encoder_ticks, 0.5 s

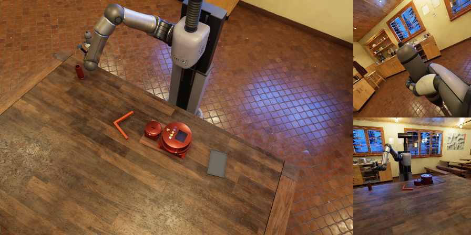R joints 133 25 -21 99 -71 -91 -122, 278 -526 259, -22 -96 -17, -97 22 -1, 0, tips 14 40 101, 17 47 104, 3 48 104, -11 45 102. Torso joints 762. Base. Camera 973 336 1168, -50 -17 -85, -48 87 10
3557,2336,1809,3177,1244,1010,657,0,14,40,101,17,47,104,3,48,104,-11,45,102,762,0,0,2048

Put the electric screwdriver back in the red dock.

3540,2332,1780,3121,1052,1152,588,0,19,45,99,17,39,101,3,47,104,-11,45,101,762,0,0,2048
